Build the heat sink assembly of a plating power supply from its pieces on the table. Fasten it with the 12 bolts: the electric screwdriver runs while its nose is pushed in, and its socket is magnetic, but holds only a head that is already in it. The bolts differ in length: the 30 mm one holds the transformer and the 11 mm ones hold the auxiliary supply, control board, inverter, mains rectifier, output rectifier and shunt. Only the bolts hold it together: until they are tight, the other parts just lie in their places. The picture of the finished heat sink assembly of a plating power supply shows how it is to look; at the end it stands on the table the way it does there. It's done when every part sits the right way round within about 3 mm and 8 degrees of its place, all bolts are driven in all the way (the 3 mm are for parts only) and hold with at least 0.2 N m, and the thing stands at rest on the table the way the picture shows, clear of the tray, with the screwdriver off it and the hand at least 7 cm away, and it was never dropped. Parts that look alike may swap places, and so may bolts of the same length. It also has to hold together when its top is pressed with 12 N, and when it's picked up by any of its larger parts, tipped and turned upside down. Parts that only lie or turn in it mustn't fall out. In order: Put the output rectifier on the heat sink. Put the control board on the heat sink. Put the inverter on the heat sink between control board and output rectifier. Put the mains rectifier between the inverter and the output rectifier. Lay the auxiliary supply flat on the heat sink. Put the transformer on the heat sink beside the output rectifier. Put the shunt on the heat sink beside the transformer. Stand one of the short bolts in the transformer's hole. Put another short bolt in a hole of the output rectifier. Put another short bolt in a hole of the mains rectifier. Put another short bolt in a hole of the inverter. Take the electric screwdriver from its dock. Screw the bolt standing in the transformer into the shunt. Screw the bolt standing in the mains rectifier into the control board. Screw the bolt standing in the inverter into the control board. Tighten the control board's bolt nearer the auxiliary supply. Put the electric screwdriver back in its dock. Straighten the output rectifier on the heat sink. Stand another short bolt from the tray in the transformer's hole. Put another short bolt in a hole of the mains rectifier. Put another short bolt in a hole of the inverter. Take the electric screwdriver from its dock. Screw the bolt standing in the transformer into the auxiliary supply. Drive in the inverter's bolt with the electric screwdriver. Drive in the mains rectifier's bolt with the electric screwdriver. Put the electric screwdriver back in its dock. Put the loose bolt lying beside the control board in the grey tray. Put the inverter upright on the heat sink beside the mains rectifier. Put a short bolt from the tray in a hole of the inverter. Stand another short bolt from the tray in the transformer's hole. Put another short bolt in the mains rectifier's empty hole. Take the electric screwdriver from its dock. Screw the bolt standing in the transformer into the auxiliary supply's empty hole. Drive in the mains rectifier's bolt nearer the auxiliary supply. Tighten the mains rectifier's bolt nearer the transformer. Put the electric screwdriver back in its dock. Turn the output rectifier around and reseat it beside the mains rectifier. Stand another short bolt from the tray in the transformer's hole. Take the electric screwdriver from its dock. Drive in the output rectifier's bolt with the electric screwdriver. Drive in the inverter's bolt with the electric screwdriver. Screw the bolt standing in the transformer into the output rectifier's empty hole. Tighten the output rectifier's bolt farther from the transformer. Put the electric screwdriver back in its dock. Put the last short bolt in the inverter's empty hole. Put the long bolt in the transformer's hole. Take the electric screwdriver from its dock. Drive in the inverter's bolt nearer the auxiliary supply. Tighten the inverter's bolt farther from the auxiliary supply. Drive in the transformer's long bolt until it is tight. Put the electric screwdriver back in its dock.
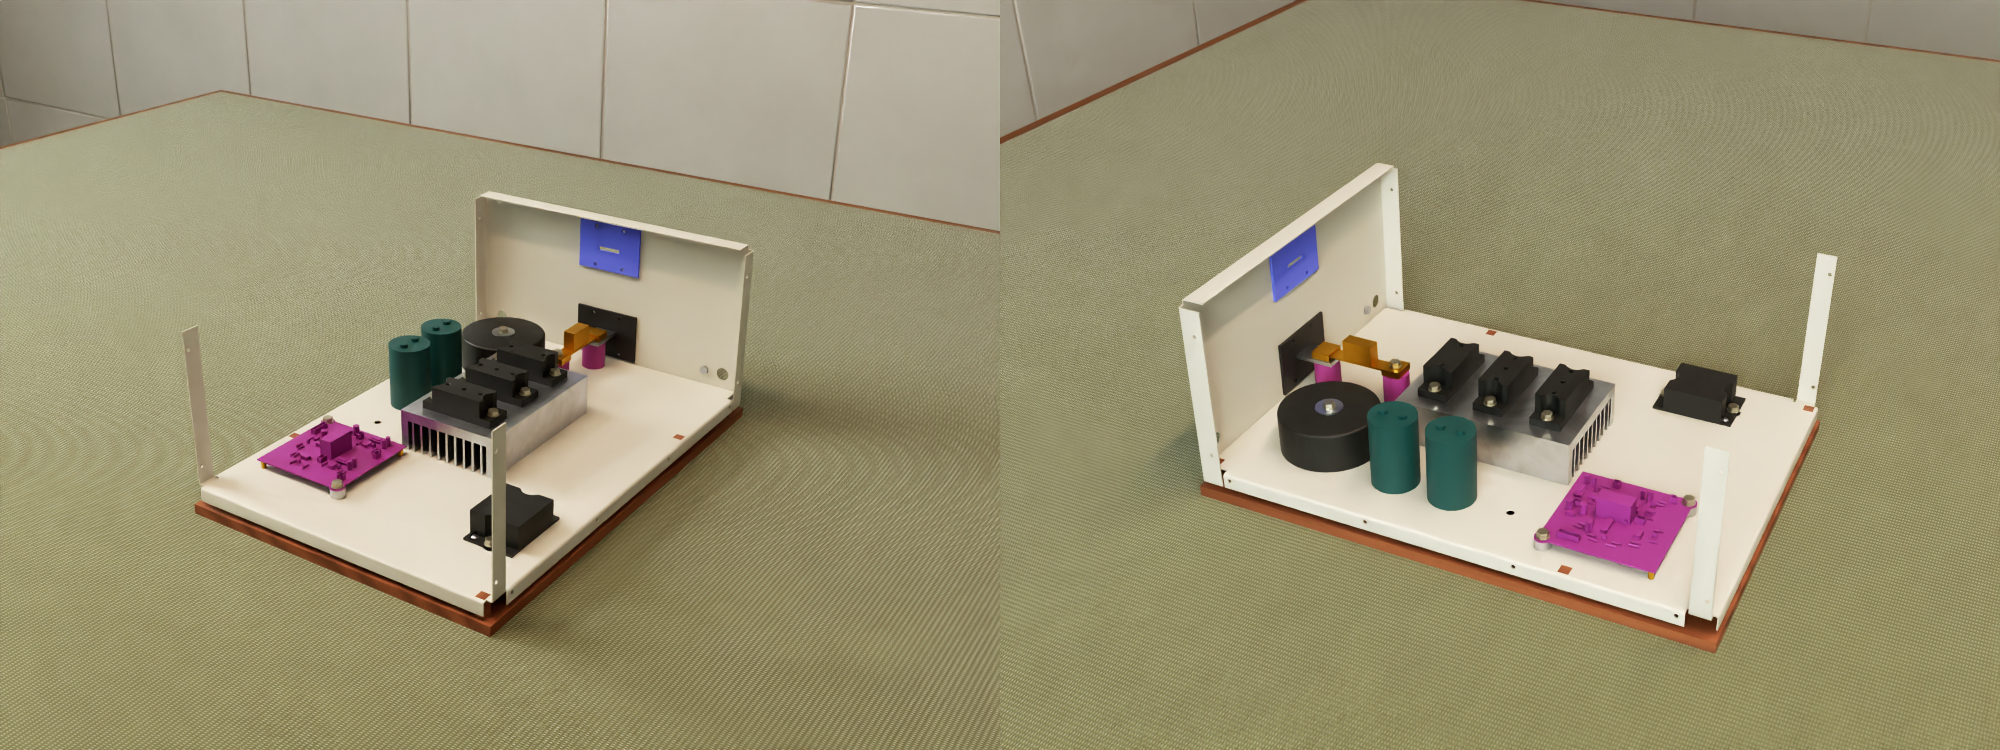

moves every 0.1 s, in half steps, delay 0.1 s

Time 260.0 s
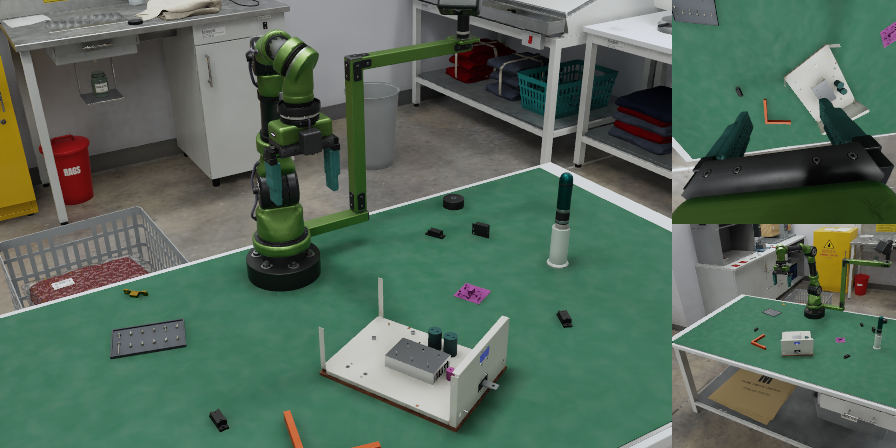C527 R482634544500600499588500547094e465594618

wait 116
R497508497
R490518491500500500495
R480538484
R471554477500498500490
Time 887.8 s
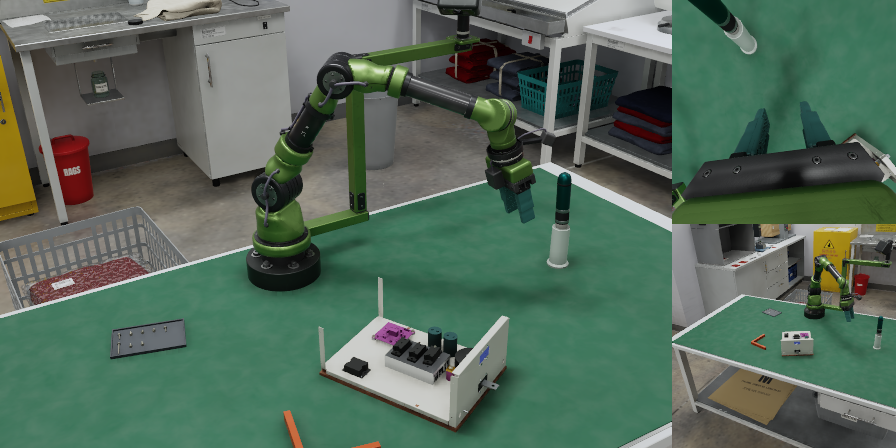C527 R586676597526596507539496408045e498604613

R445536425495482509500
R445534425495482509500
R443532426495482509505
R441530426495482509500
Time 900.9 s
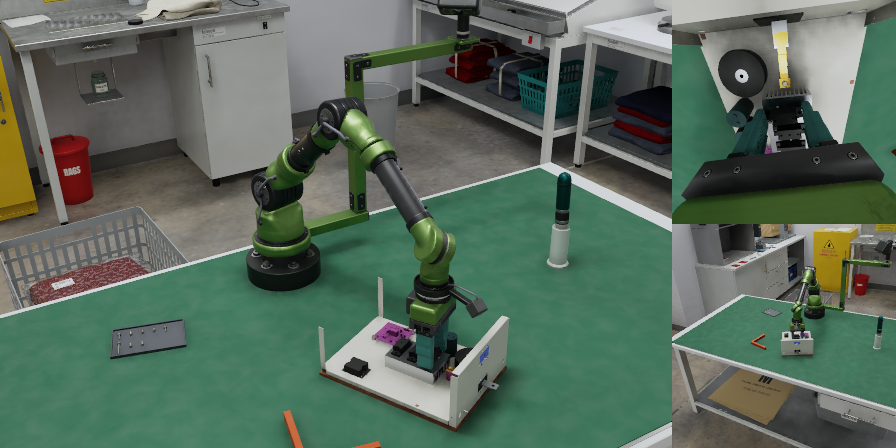C527 R537713533499600500450500413049e499617589

hold
R500500500500500500497
hold
hold
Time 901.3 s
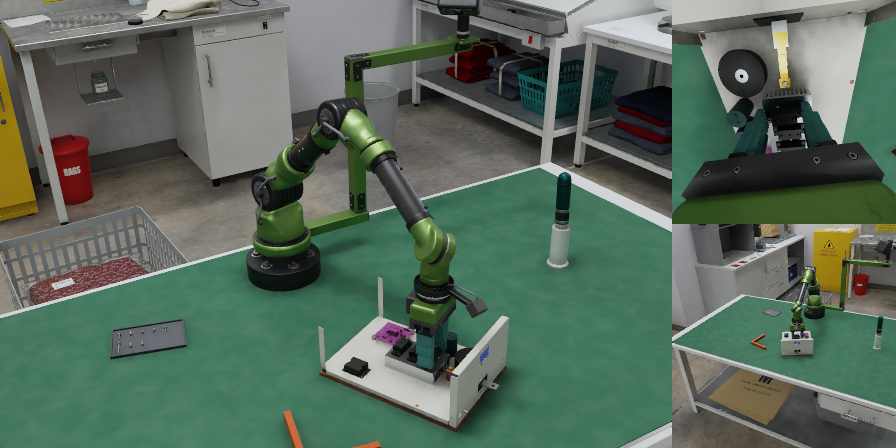C527 R537713533499600500450500413047e499617589

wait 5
R500498500
R501496498
R501492498
R500490500
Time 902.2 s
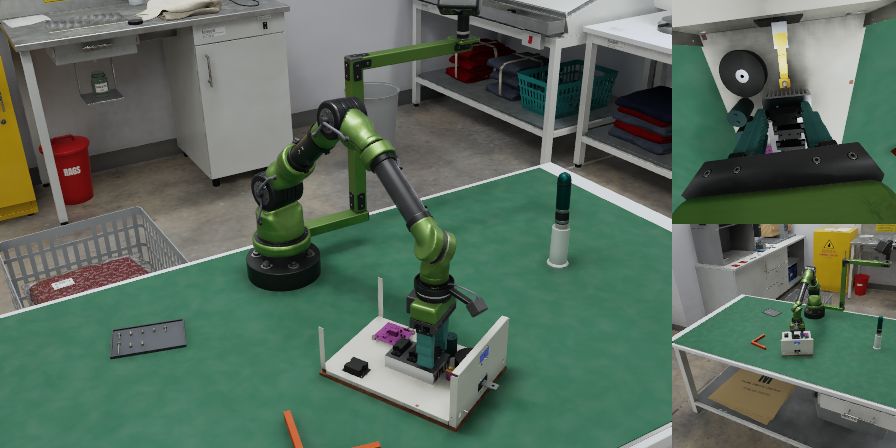C527 R537712533499600500450500413047e499617589

R500490500502502501500
R499494498503504503500
R500498494505508506500
R502500494504510507500
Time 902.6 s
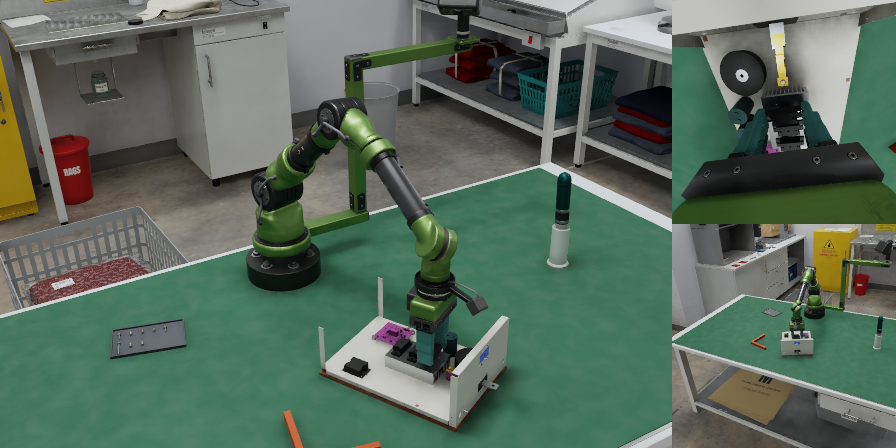C527 R537710533498600502448501414047e499617589

R504502495504510507500
R502500494502508507500
hold
R500500500502502501500
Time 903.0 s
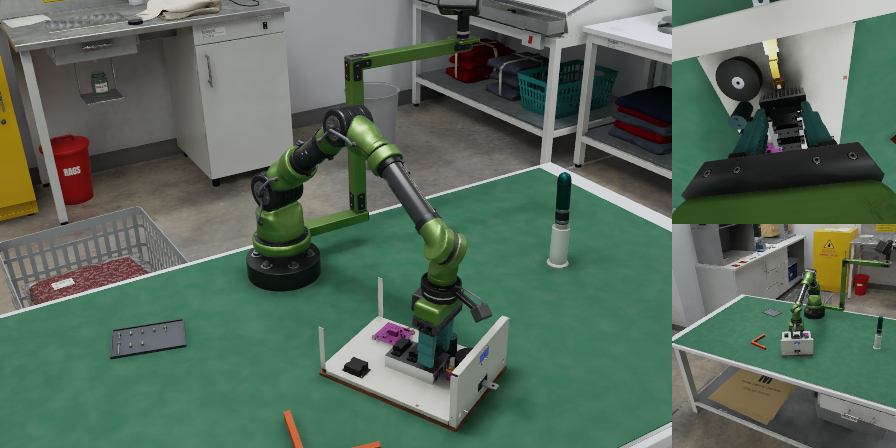C527 R537710531493600505443500418047e502620588

hold
R500500500500500500500
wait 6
R500502500
R498508499
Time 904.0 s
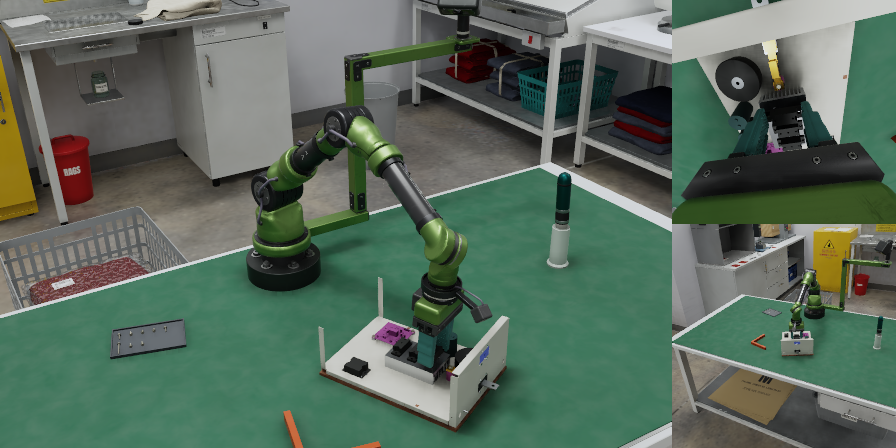C527 R537711531493600505442500418047e502620588

R494514498
hold
R498504499
hold
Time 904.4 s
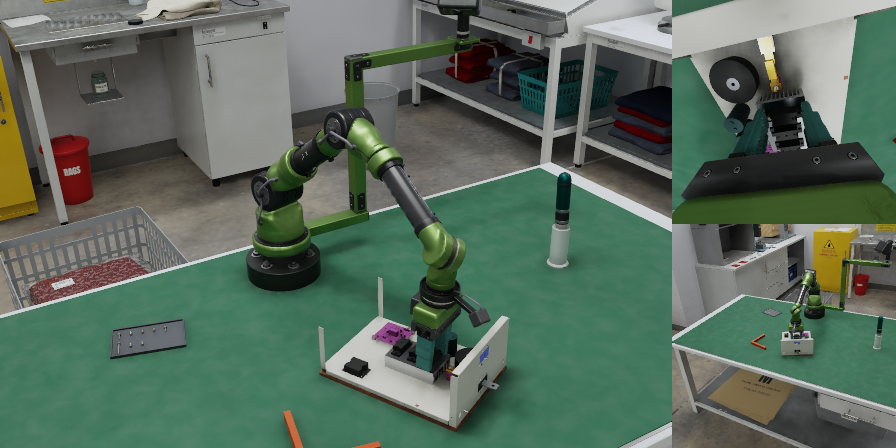C527 R536712531493600505442500418047e502621587

hold
hold
R502500501
R503500503504500501500
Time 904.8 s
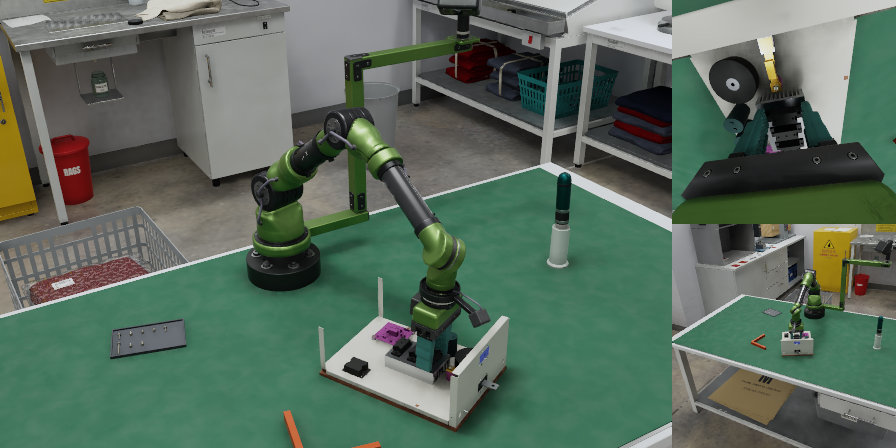C527 R536713531493600505442500418047e502621587

R505500504
hold
R502500501501498498500
hold
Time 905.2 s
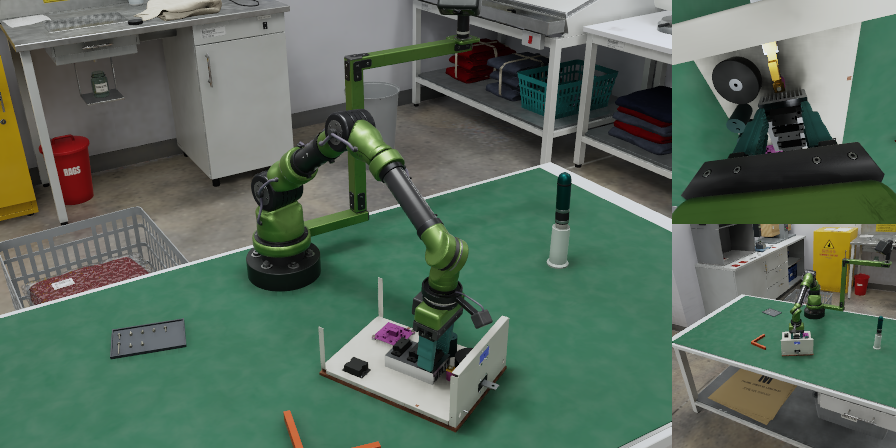C527 R537713532492599507442501418047e503622587

hold
hold
hold
R499498502
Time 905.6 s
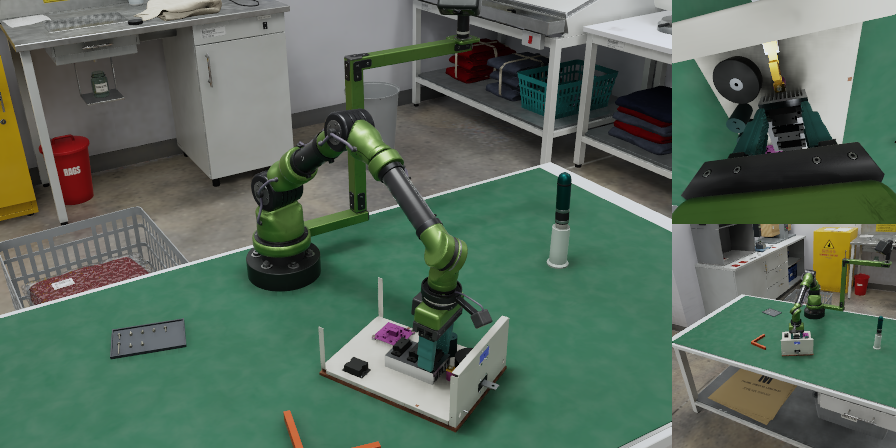C527 R537713532493600507443502418047e502622587

hold
hold
hold
hold
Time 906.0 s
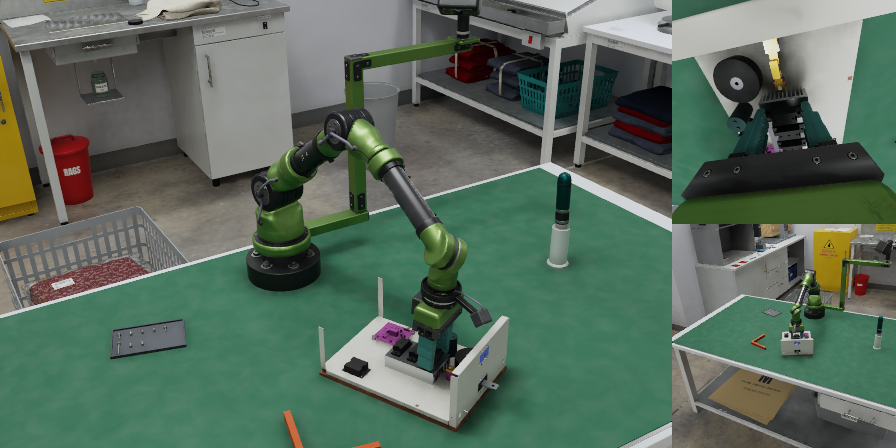C527 R537712532493600507443502418047e502621587

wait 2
R500502500
R498504499
R498506499
R498506499
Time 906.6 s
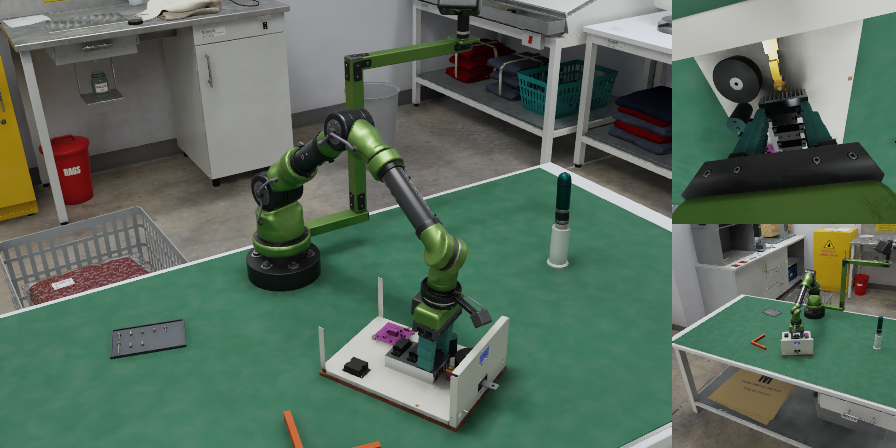C527 R537713532493600507443502418047e502622587

hold
hold
R500504500
hold
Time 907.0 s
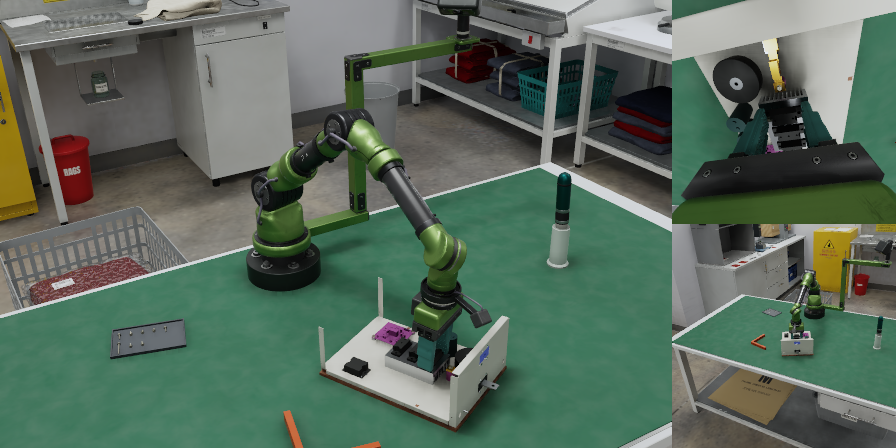C527 R537713532493600507443502418047e502622587

R500502500
hold
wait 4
Re518506510
hold
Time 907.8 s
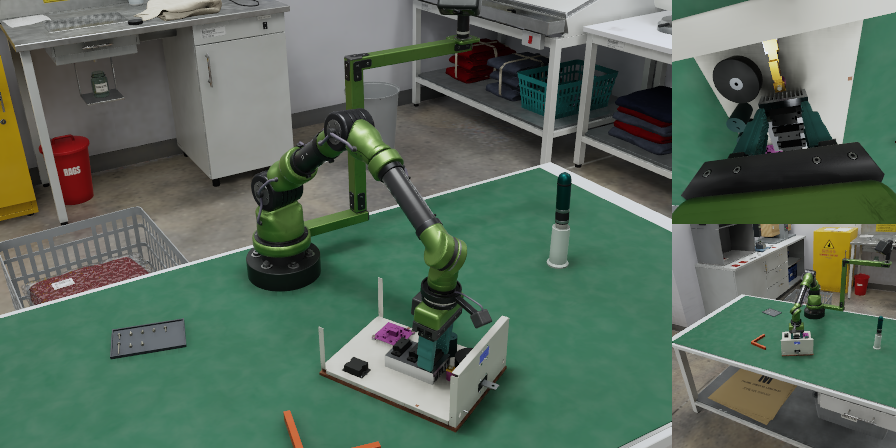C527 R537713532493600507443502418047e502622587

hold
hold
R498502499500500500509
hold
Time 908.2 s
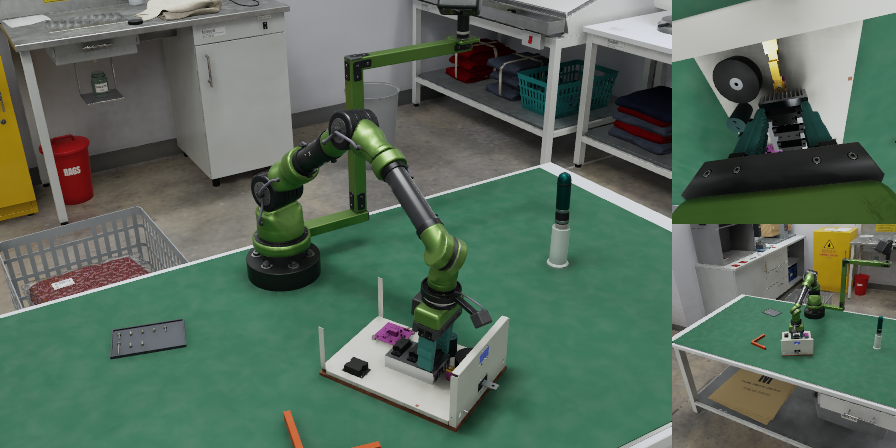C527 R537713532493600507443502418047e504622588

R500502500499500502514
R500502500499500502505
hold
R498500499500500500497
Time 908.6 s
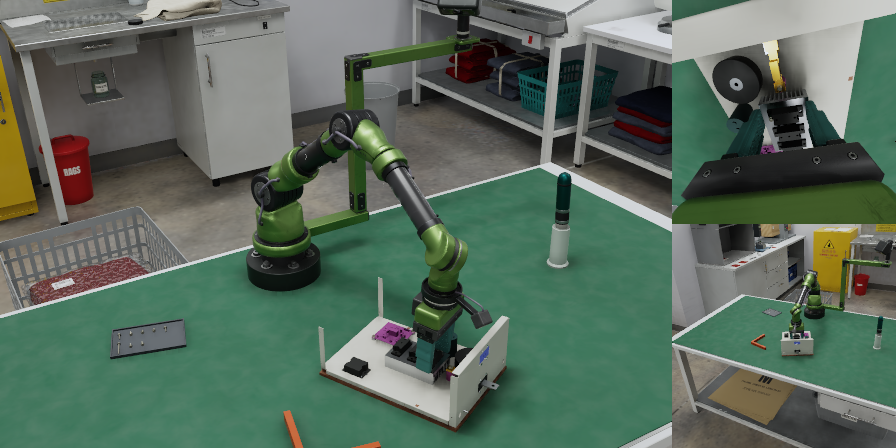C527 R537713532493599507443502418061e505622588

hold
R500500500502500501497
R500498500
R500492500
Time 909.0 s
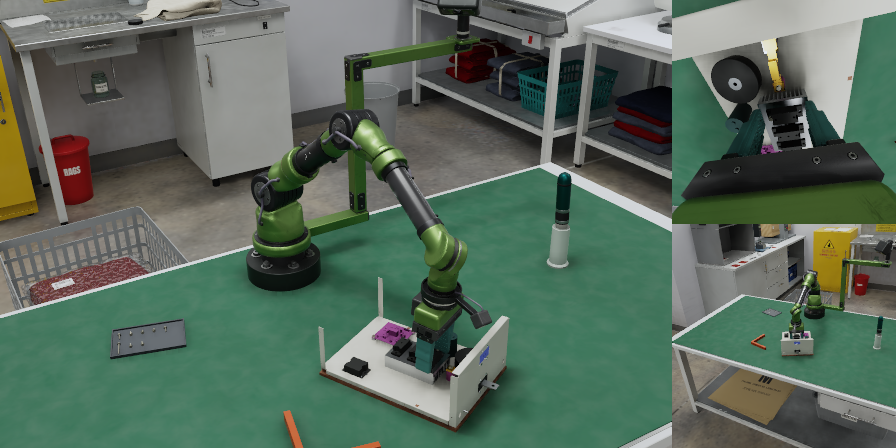C527 R537713532492599507443502418058e505622588

R500484500500500500509
R500474500
R500470500500500500497
R500474500
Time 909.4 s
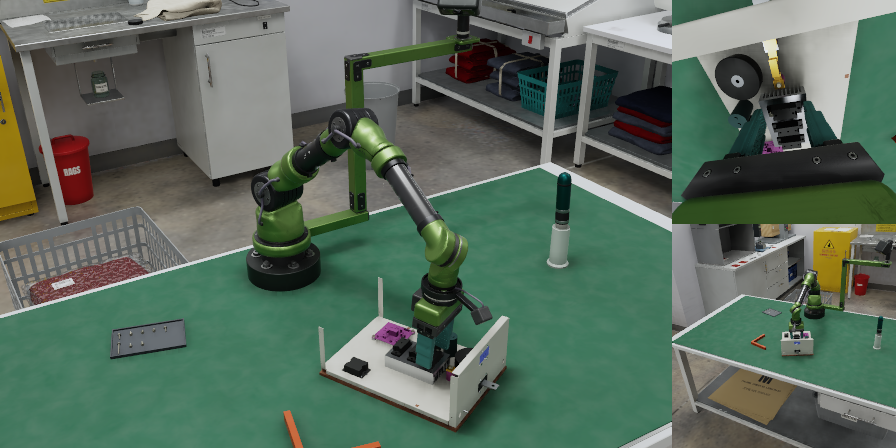C527 R537710532492599508443502418054e504621589

R500482500500500500497
hold
hold
R500500500
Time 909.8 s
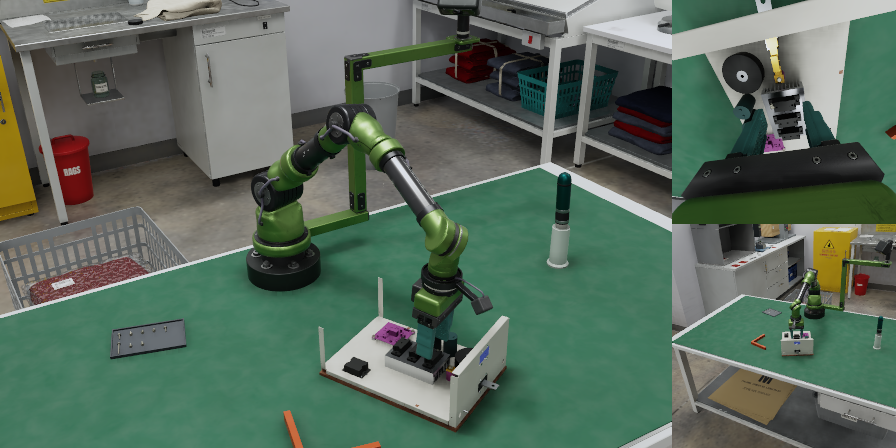C527 R537706532492599507443502418051e503620590

hold
R500500500500500500497
hold
R500500500500500500496
R500500500500500500509
hold
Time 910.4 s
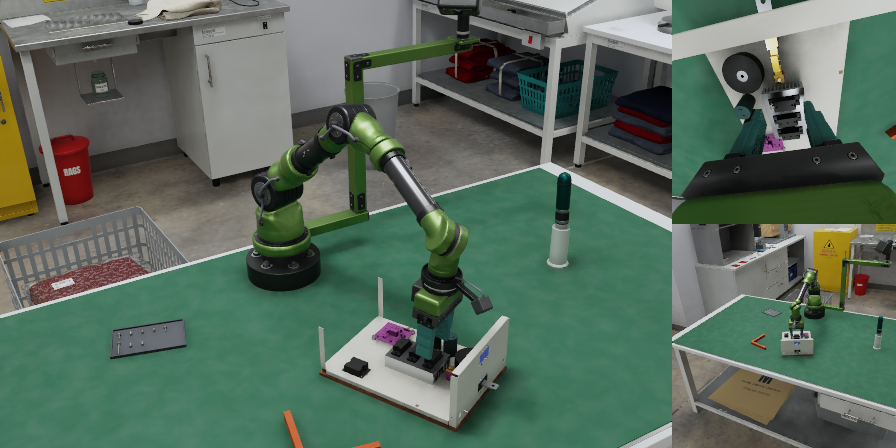C527 R537706532492599508443502418050e503620590

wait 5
R500500500500500500503
hold
hold
hold
